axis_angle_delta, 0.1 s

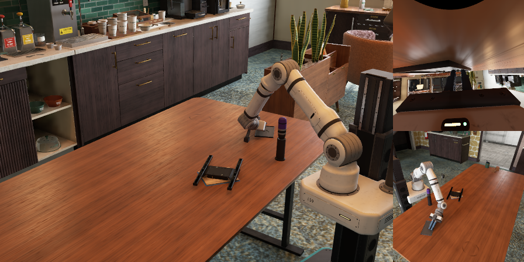R -168 -633 18, -81 -33 -49, 38 -93 -1, 12. Base. Camera 1498 866 930, -59 -71 -39, -77 64 0

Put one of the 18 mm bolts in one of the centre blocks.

position: 0.0 0.0 0.0; rotation: 0.27 -0.94 -0.21 0.1; gripper: 0.0
base: 0.0 0.0 0.0
